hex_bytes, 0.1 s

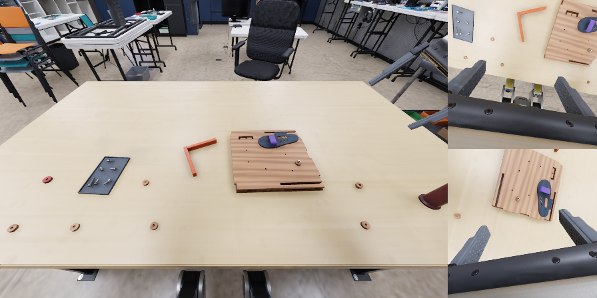R 369 180 309, -53 84 12, -42 -39 82, 110. L -108 39 327, 0 100 0, 100 0 0, 110. Base. Head 0 47. Camera 1216, 0 73 68, 100 0 0

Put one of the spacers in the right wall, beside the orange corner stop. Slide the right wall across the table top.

86C8FD8F986C80483F000800800800800800800000800800800800800
